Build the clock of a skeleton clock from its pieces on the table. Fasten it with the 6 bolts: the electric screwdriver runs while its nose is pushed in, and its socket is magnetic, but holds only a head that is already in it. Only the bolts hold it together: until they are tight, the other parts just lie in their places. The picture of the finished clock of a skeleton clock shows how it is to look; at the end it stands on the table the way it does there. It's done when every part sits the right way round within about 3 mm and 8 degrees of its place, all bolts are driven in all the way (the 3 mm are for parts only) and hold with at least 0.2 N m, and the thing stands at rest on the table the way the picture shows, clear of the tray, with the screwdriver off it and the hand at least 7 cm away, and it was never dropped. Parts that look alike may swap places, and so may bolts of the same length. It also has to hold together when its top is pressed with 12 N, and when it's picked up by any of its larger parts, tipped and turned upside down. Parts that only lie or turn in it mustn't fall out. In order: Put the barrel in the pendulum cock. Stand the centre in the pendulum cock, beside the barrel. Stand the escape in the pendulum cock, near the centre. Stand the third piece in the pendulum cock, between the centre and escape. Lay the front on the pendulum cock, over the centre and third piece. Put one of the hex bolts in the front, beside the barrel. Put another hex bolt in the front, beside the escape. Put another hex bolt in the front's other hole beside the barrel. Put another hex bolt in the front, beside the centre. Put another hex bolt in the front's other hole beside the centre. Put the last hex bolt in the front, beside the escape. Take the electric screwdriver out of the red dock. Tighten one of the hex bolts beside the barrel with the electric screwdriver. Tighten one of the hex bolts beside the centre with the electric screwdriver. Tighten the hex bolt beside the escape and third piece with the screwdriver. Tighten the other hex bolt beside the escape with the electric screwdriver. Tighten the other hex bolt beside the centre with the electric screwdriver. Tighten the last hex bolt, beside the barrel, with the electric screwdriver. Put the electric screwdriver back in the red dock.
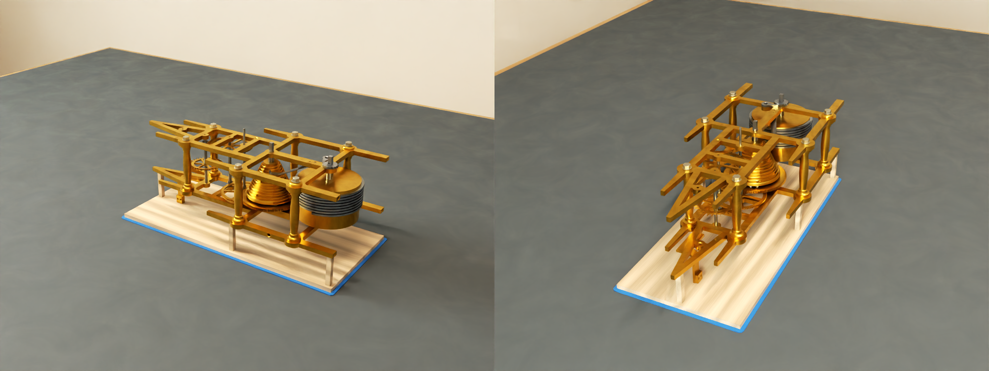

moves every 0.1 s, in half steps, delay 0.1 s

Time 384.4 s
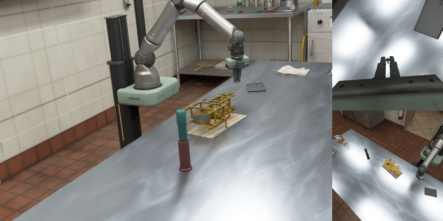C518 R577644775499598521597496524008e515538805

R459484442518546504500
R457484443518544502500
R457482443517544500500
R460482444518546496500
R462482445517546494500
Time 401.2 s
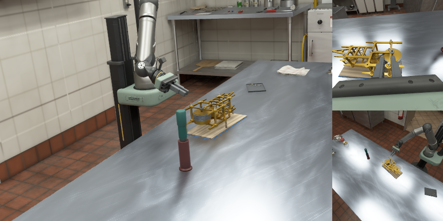C518 R513627684578543454450498414012e478536773

R527500523501472508500e513504495
R539500535502460512500
R549502545503448516500
R555502551504442518500
R557506550504440518500
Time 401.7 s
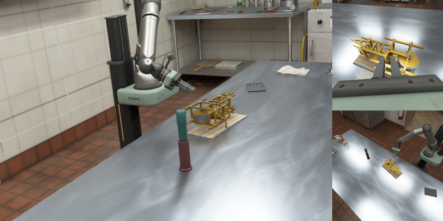C518 R526627695583555492494496400012e482539771

R555506551502438518500
R551504550500438519500
R549502551496440518500
R547504550493440517500
R547506550493438515500
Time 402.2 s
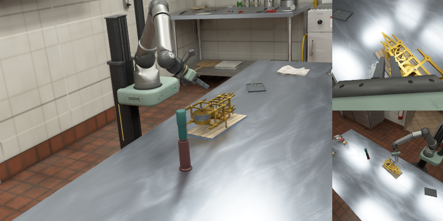C518 R538628708567568531545497411012e491544768

R547508550490438514500
R544508548487440513500
R543508546487440513500
R543510545487440511500
R543510545484440508500
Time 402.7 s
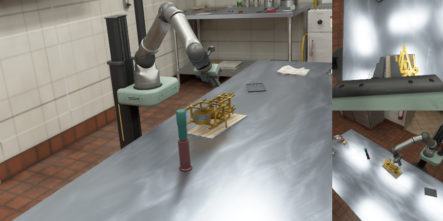C518 R551631722529580553590497456012e503550769

R543510545483440506500
R542510543483440506500
R541512541482440504500
R542514543482438502500e545506538
R542516543482438498500
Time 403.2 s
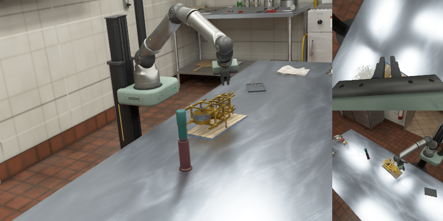C518 R563635734496589545599497514012e515552777

R542518543483440493500
R540518541484442491500
R538520544484440491500
R538518544485440488500
R541516545485440488500
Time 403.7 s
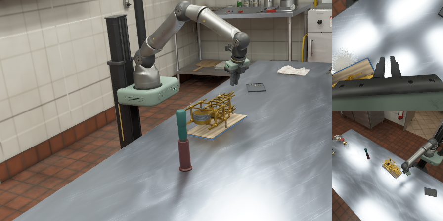C518 R573639745485595527579494562012e520550787

R543516545485440488500
R546518548487440487500
R546516548488440485500
R546514548490440482500
R545514550494440483500
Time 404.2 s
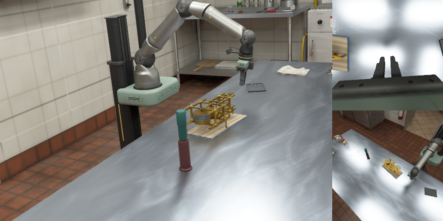C518 R585644758489599507531497595012e522546796

R541516552496440482500
R540516556498440482500
R538514557500440481500
R538516555502440482500
R537516557507440483500
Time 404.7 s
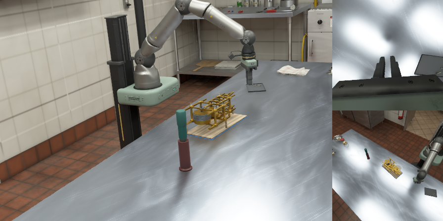C518 R597648775504600504468497595012e521544799

R538516561509440484500
R536514562512440485500
R534514562514440485500
R532516563514440485500
R533516565514440485500
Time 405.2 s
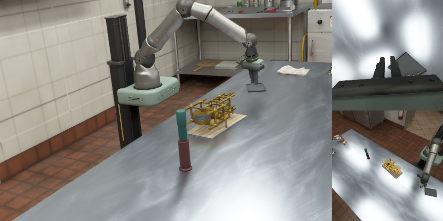C518 R607653792511597520421496561012e522548793

R533516565514440487500
R531514566516440490500
R531514566516440492500
R528514564517440494500
R526514563518440498500
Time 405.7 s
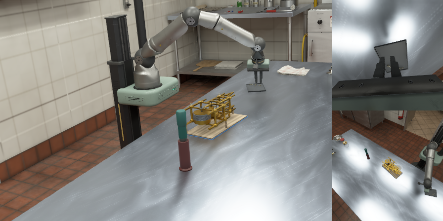C518 R615656810501592539400498507012e531562787

R523514562519442500500
R521514556517448500500
R517512545515456499500
R511508532510470499500
R505506521506482500500
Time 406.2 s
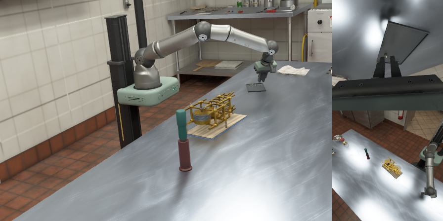C518 R619659822484587547405499468012e543580790

R503502509
hold
hold
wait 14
R499502503
R498510507
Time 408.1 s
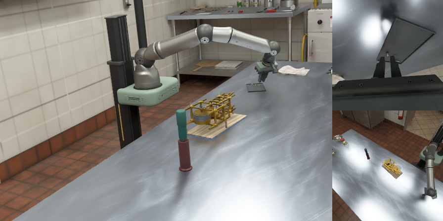C518 R619660823482586548406500465012e544582791

R499518511
R498526511
R494528513500502500500
R495520510
R498510505
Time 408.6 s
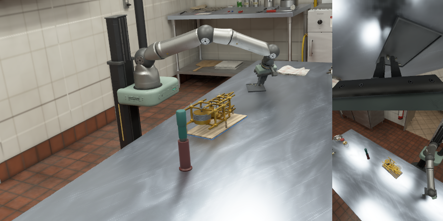C518 R618665826482586548406500466012e544583791

hold
R501504502
R499502503
R498502501500500500497
hold
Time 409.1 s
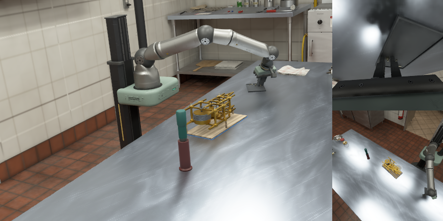C518 R618666826482586548406500466011e544583791

R500500500500500500497
hold
hold
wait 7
R500494500
R500484500
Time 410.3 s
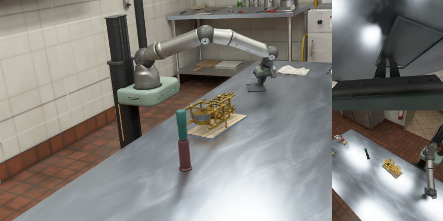C518 R618665826482586548406500466008e544583791

R500470500
R500458500
R500462500
R500474500
R501486502
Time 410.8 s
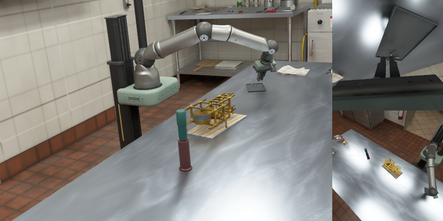C518 R618657826483586548406500466008e543578792

R501494502
hold
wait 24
R499500498
R496498489497502499500
R492496477493504498500
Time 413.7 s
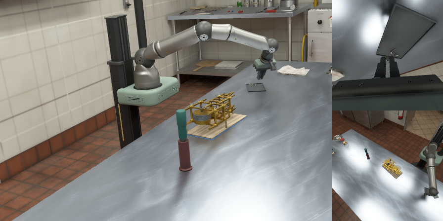C518 R618656826483586547406500467008e542577791

R481490456487508498500
R471486434482514498500
R466480414478518497500
R467478403475518496500e453434493
R463476398473518496500
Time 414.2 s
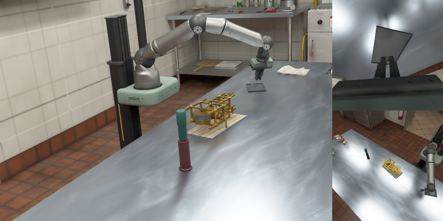C518 R611652807491594533402498480008e532563787

R459476398473520496500
R461476397472520497500
R462476401472520497500
R460476402472520497500
R456474401472518499500
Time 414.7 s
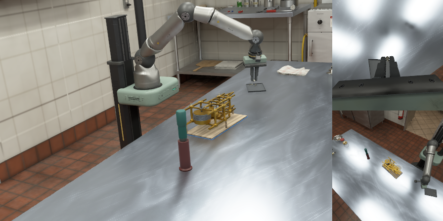C518 R600646779499600509400499499008e520549788

R454474402473518503500
R455476399474520505500
R456478397472520505500
R454478397472520505500
R452476398472520505500
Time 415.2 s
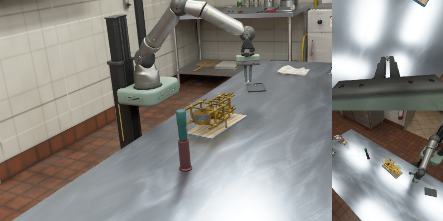C518 R587639751495599484402498519008e514543789

R451474400473520507500
R452474402473520507500
R454474402472518505500
R453476400473518507500
R455478399474520511500
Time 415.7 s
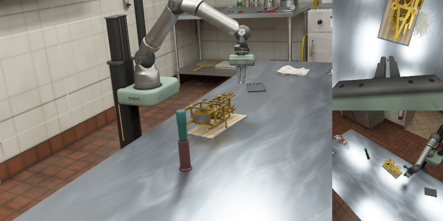C518 R575633726486592464406499535008e513542789

R453484400475522513500
R449490399475520513500
R449494399475520513500
R452498402475520515500
R453502406476520517500
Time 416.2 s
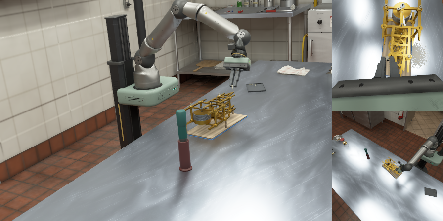C518 R562630698467579449415499553008e518551782

R452506409476520517500
R460516425479516513500
R470528445486512509500
R485528467491506505500
R495526487497502503500
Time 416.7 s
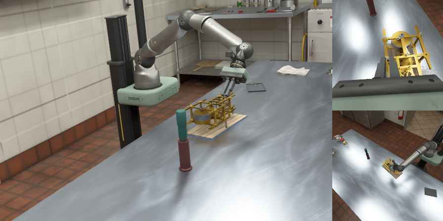C518 R551635677449564443425499566008e524564775

R500514500
R500506500
hold
hold
hold
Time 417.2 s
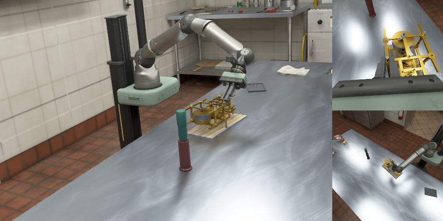C518 R551636677449564443425499566008e525566774

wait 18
R499502498
R499504498
hold
R500502500
R499504498
hold
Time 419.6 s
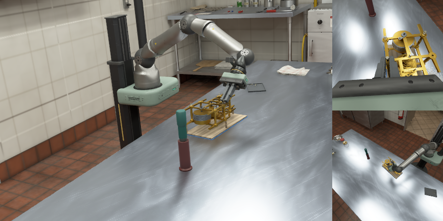C518 R551637677449564443425499566008e525566774

R500502500
R500502500
R500504500
hold
R501502502
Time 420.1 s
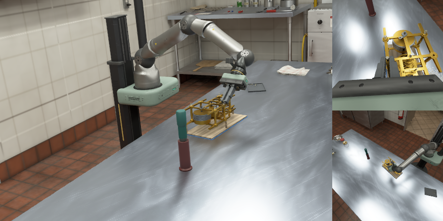C518 R551638677449564443425499566008e525567774

hold
hold
hold
hold
hold
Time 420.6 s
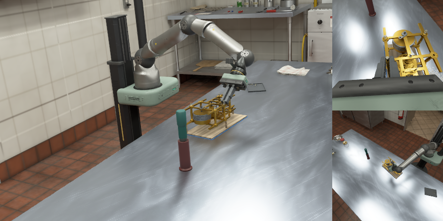C518 R551638677449564442425499566008e525567774

hold
R500500500
hold
hold
hold
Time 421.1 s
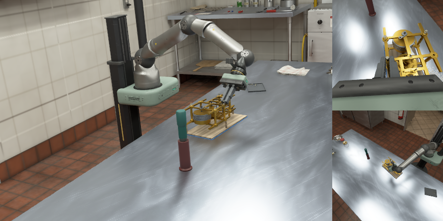C518 R551638677449564443425499566008e525567774

hold
hold
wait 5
R500502500
R500504500
R500504500
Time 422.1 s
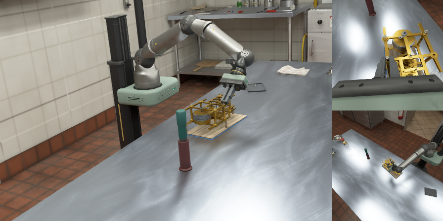C518 R551639677449564443425499566008e525567774

hold
R500502500
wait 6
R500502500500500500507
hold
hold
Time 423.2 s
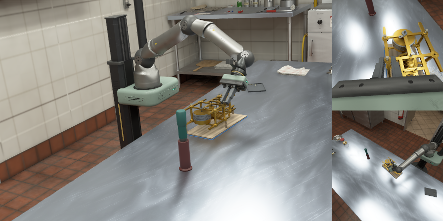C518 R551639677449564443425499566015e526567774

hold
R500498500
R503494503
R507488508
R510476511
R511466513
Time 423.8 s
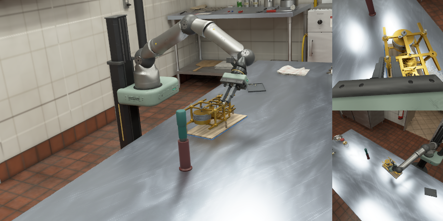C518 R552636678449564443425499566015e525566775

R508456510
R506456504
R503468503
R501482502
R501490502
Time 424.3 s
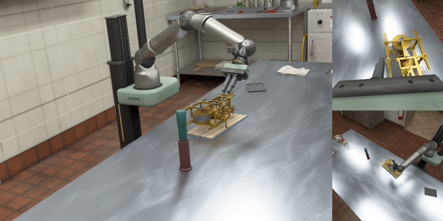C518 R554627680449564443425499566015e524562777

hold
hold
hold
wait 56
R501500502500500500497
R504502511503498501500
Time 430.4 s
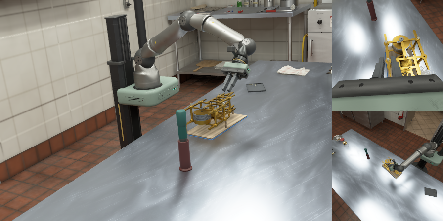C518 R554627680449564443425499566012e524562777

R508504525505496502500
R518506547513494506500
R526508569518492509500
R532510586523490511500
R533510597528488514500
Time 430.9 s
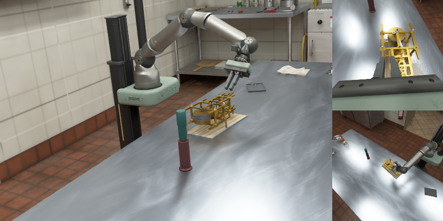C518 R560629698448569449420483558012e525558782

R538512599530486513500
R540512598530484513500
R540514598532480514500
R538520599535478516500
R538526599536478513500
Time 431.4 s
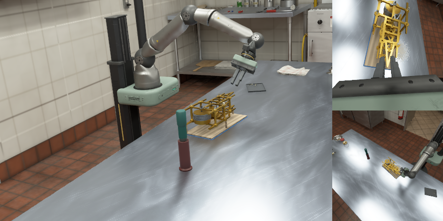C518 R571633725447575461416458534012e528556789

R538530599536476513500
R536526598538472512500
R534522598538472512500
R534522598539472510500
R536526600539470508500
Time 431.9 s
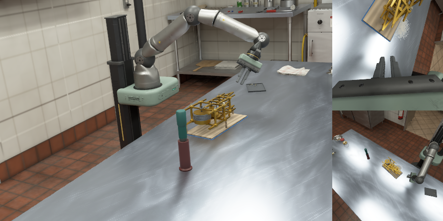C518 R579639750447580473417444497012e531558793

R536526598539470508500
R537528597539468508500
R538526599540468505500
R539524601539470503500
R538522599537470502500
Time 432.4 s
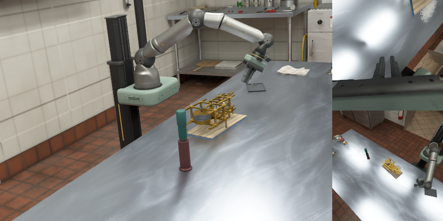C518 R590646777447584487428448453012e537564796

R537524597536470500500
R538524599536470500500
R541528600535470498500
R539528601535472497500
R536524598533474497500
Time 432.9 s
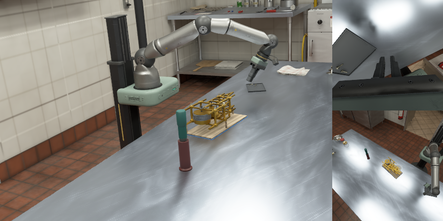C518 R600653805449586501447470421012e544574801

R537522595532476495500
R537522595530478494500
R534520588526480495500
R528518577523482494500
R520512552518488496500
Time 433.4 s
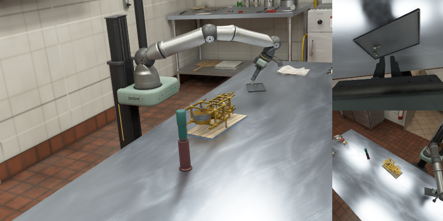C518 R609659829451586514465495407012e551587809

R512506530509494497500
R506506513504498499500
R501500504
hold
R500500500
hold
